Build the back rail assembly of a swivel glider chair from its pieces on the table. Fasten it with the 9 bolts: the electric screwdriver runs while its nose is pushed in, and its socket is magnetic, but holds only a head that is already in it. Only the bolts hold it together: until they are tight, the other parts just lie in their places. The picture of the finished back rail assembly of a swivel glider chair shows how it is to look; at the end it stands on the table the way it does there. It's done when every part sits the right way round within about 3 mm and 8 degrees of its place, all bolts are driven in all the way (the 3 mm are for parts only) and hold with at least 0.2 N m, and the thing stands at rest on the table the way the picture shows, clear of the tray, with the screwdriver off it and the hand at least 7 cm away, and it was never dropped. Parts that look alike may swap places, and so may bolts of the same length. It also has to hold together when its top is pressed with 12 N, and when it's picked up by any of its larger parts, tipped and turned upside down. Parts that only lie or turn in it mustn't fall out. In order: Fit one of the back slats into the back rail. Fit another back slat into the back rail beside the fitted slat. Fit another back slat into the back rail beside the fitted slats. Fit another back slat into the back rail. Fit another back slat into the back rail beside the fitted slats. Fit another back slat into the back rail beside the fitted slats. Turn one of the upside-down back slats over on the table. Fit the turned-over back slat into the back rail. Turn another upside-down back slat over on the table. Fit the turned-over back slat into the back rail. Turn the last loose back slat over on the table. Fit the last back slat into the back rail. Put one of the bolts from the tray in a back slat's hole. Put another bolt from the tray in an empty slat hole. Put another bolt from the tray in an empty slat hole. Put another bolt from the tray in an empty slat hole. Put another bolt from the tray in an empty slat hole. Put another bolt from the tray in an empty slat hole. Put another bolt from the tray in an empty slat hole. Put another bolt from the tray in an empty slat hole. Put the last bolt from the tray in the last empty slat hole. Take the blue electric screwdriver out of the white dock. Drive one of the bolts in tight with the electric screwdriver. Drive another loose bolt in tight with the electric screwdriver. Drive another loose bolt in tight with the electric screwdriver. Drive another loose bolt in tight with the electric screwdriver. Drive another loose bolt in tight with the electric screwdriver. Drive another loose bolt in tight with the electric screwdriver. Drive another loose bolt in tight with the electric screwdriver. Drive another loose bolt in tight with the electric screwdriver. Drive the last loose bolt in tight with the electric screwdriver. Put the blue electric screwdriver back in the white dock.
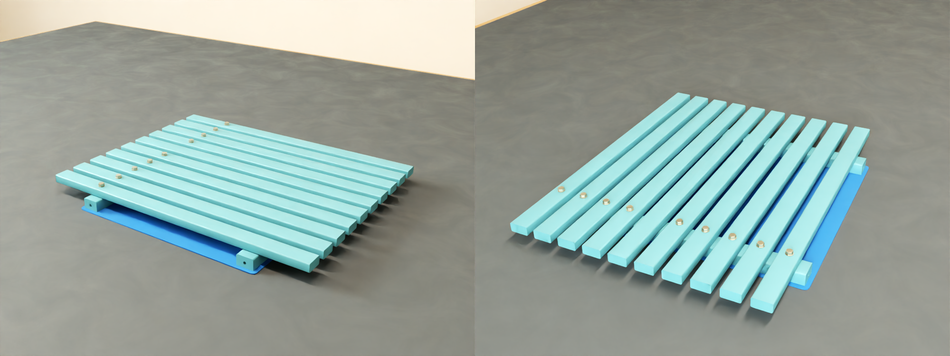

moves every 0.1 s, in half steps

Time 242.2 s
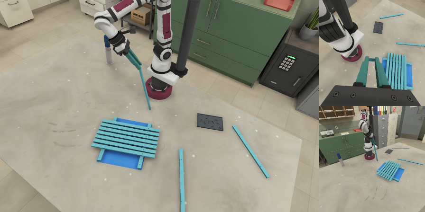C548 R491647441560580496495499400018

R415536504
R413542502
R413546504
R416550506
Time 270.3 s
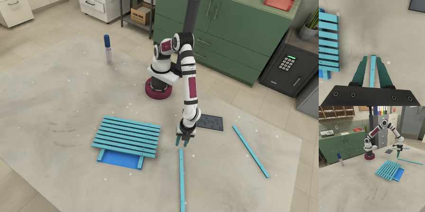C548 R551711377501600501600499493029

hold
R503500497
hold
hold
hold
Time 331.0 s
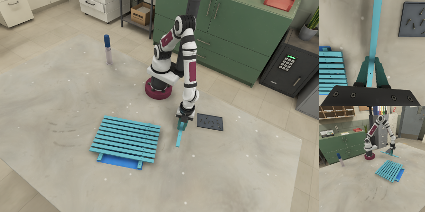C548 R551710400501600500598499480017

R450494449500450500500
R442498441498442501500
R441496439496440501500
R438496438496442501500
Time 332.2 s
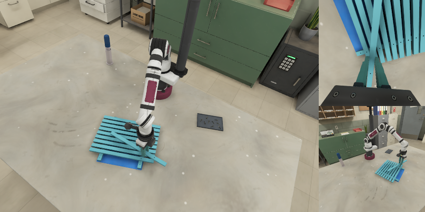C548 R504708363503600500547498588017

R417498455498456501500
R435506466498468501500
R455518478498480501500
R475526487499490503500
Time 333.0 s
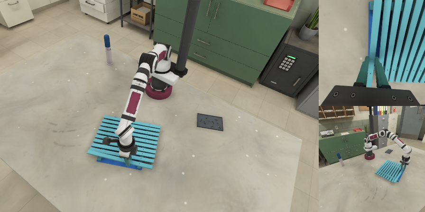C548 R488713355503600500522499598017

hold
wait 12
R500502500
R500506500
R500510500
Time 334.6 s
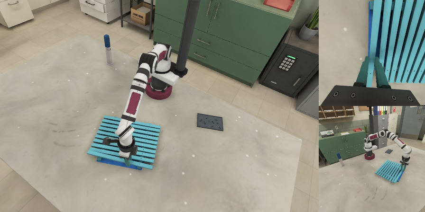C548 R488714355503600500522499598017

R500510500
R500508500
R500508500
R500510500
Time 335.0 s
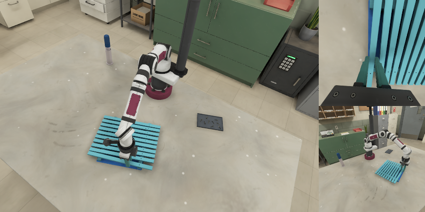C548 R488716355503600500522499598017

hold
R500504500
R498502501
R497502499
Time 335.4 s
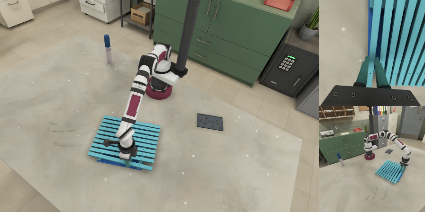C548 R488717355503600500522499598017

hold
R499502496
R501504496
hold
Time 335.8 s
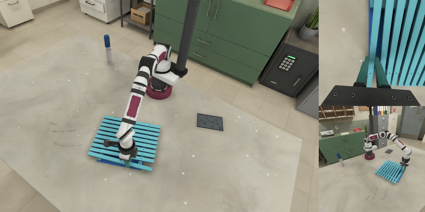C548 R488717354502600501523499597017

R503502501
R503502503
R503502503
R501502504
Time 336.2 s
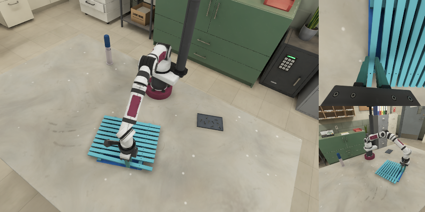C548 R488718355502600500522499598017

hold
R499502503
R498502501
R497502499
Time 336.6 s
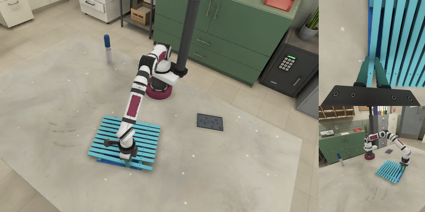C548 R488718355502600500522499598017

R499502496
hold
R501502497
hold
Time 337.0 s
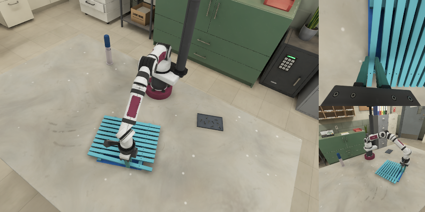C548 R488718355502600501523499597017

R502502499
R502502499499500498500
hold
R500502500499502498500
R499502498
R499502496499504498500
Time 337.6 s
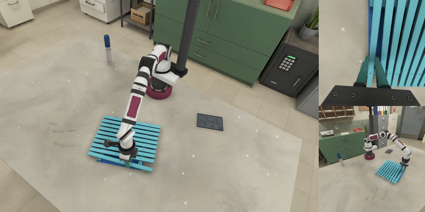C548 R488718354502600500524499597017

hold
hold
R500502500499500498500
hold
hold
hold
hold
R500504500
hold
hold
R500506500
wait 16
R500506500499500498515
R500506500499500498509
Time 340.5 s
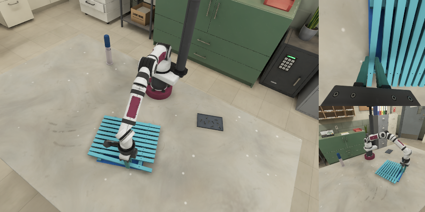C548 R488718354503600501524499597022

hold
hold
R499496498
R499486498
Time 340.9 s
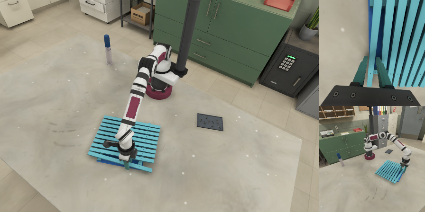C548 R488718354503600500524499597026

R499478498
R501480497
R501484496500498500500
R497488484500496500500
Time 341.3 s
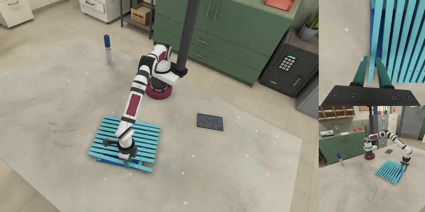C548 R488714353503600500523499597026

R494494475500494500500
R494500466500490500500
R493504464500490500500
R496512474498494501500
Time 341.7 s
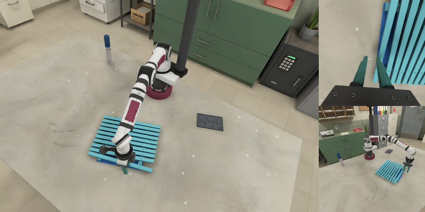C548 R486714346503600501517499599026

R498518486498496501500
R498520494
R499520498
R501514504
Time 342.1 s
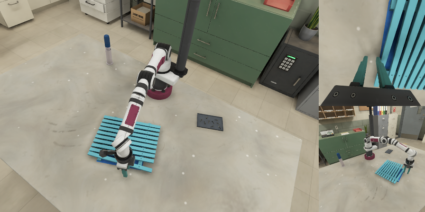C548 R486719346503600500516499599026

R503506510
R504502511
R504500513
R502500512
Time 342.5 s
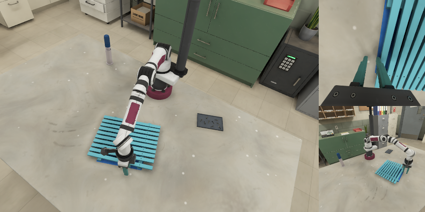C548 R487719348503600500516500599026

R500498508
R500500506
hold
hold
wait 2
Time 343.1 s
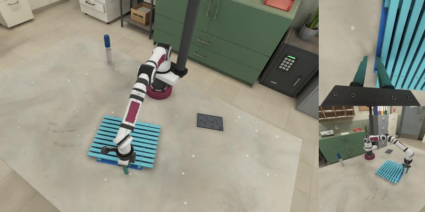C548 R487719349503600500516499599026

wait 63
R499498498
R500494494
R500480494
R501458496
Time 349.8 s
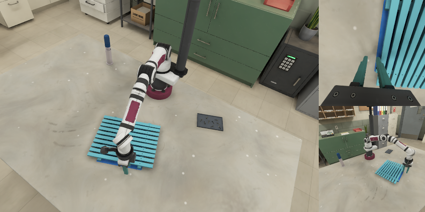C548 R487716348503600500516499599026

R509450501500504500500
R523462507500506500500
R543476518500510500534
R566486530502518499500
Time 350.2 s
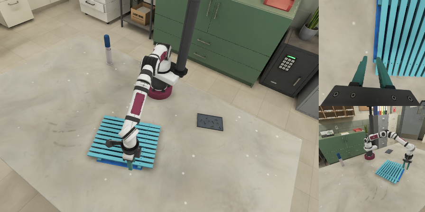C548 R494708350503600499522500597035

R582492541502524499500
R592494546502526499500
R596492552502528499500
R597492553502530499500
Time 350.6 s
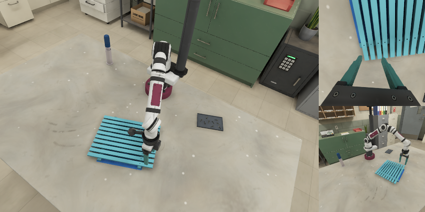C548 R514707361502600499541500591060

R593492557502530499500
R591492557502530499500
R590490560502532499500
R589490562504534499500
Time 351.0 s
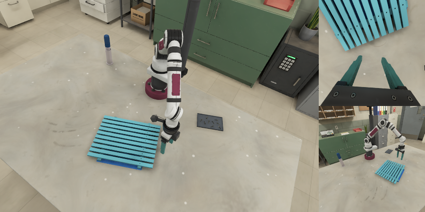C548 R534705373501600499562500579060

R589490564503536497500
R588490567501538497500
R589490569502538499500
R590490566504540499500
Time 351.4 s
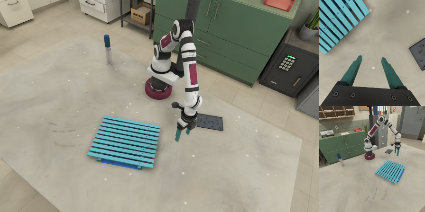C548 R553702387501600498581501559060

R588488567503542497500
R589488569503542497500
R588488567504544499500
R588488567504546499500
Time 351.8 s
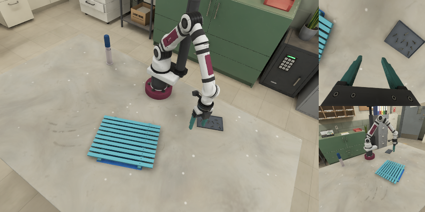C548 R572700401500600499596500529060

R588488567503546497500
R588490567503546497500
R582492562501542497500
R574492556501538497500
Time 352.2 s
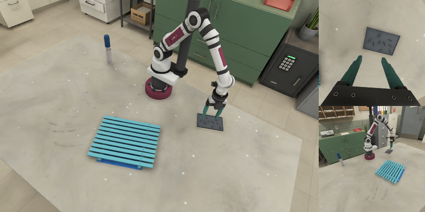C548 R590697414500600499600500497060

R561490546503530497500
R541492529503520497500
R523498514
R510500505502504499500
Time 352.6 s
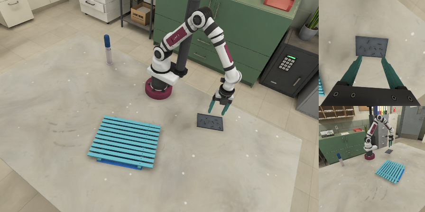C548 R598696419501600500599499485060

hold
hold
hold
hold
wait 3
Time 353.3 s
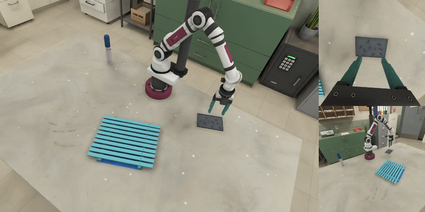C548 R598696420501600501599499484060

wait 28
R499502498502500499500
R497504499506498498460
R494508500514496498460
R491512499522492497460
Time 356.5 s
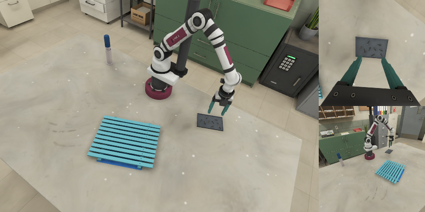C548 R597697419502600506599499486059

R489518497534488496500
R484524497545486496467
R482526495551484496500
R482528495554482498500
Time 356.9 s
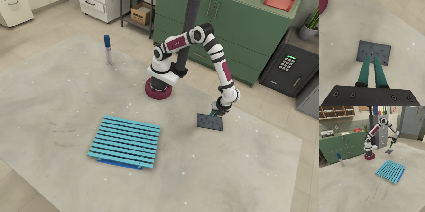C548 R594702419502593537600499496011

R482526495552484500500
R482524497549484501500
R485522498542486501500
R487518498534490502500
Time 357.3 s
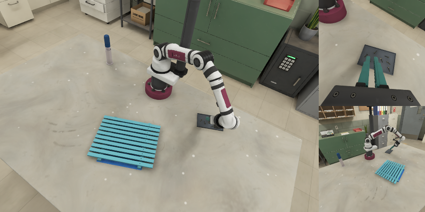C548 R590707418496573568600499507011

R491518499524492503500
R496522499515494502500
R498528501
R498528501
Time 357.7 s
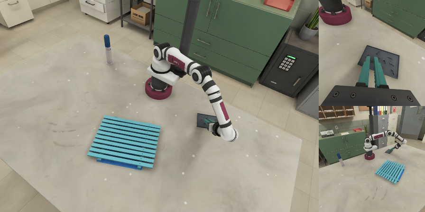C548 R589712418492564576599499512011

R500520500500500500500
R500510500
hold
hold
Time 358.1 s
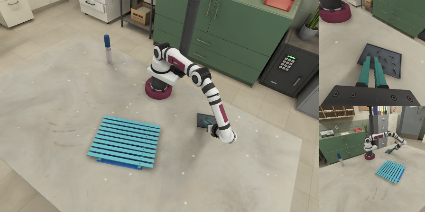C548 R589714418492564577599499512011

hold
hold
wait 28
R501506502500498500500
R502514506500496500500
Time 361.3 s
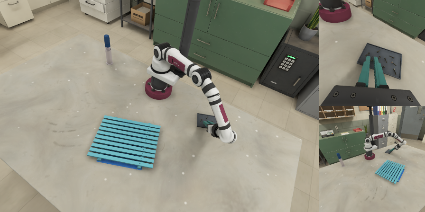C548 R589715418491564576599499513011

R500514506500496500500
R500512506
R500510506
R501510504
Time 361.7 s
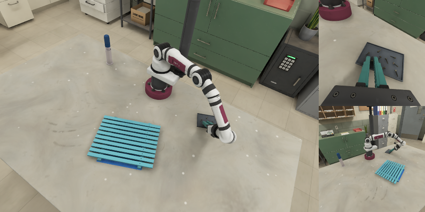C548 R589718420490564576599499514011

R501510502
R501508502
hold
R500504500500498500489
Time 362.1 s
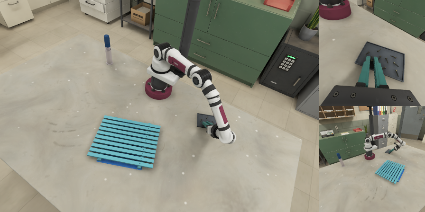C548 R589719420490564576599499514011

hold
hold
hold
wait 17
R500494500
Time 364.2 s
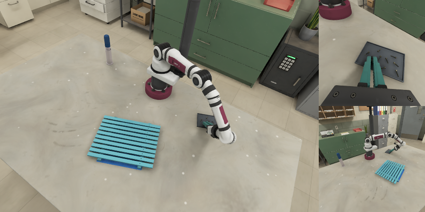C548 R589719420489564576599499515006

R500480500
R495464497497502503500
R490452495495506510500
R477462486490512520500
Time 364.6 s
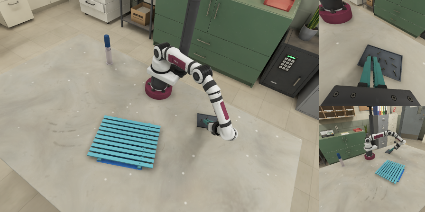C548 R588712419489566575599502512006

R459480475483518533500
R442492468474526544500
R430496463468534552500
R422496464462538554500
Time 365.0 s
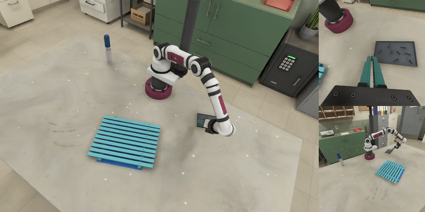C548 R576710413482574565594532490006

R415496464461540554500
R413494469461542554500
R412490475460544552500
R412490481459544549500
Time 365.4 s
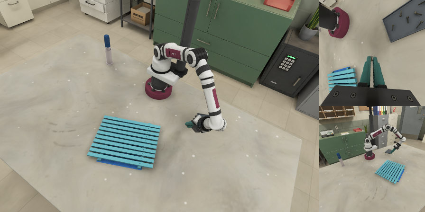C548 R557709406470581550567555450006

R412494488458544547500
R412496492457546543500
R412494494456546539500
R413494498457546537500
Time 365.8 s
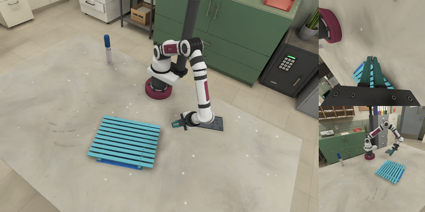C548 R538707403460584536526548416006

R415494504456548533500
R417492509455550529500
R420492513456550526500
R431494515462544520500
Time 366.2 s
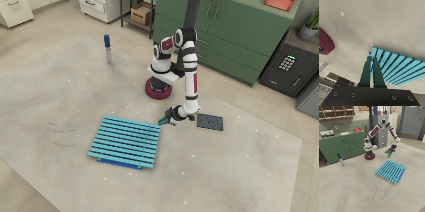C548 R519706405453585525484519403006

R444498516469538514500
R460510513476528510500
R478522509485516507500
R491526505495508504500
